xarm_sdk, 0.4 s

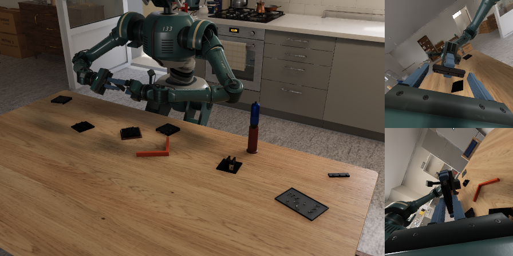R 410 -10 984, 1 100 -1, 70 -1 -71, 18. L 410 14 983, 0 -100 -2, -71 1 -70, 93. Base. Camera 1557 1081 1551, -76 -47 -45, -52 85 0
right.set_servo_cartesian([409.5, -9.7, 984.4, -91.1, -44.8, 0.4])
right.set_gripper_position(137)
left.set_servo_cartesian([410.4, 14.4, 983.2, -91.5, -45.4, -178.8])
left.set_gripper_position(716)
base.move(0.0, 0.0, 0.0)

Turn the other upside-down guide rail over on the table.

right.set_servo_cartesian([409.2, -9.4, 984.5, -91.0, -44.8, 0.4])
right.set_gripper_position(0)
left.set_servo_cartesian([410.4, 8.7, 983.5, -91.7, -45.3, -178.5])
base.move(-0.1, 0.1, 0.0)
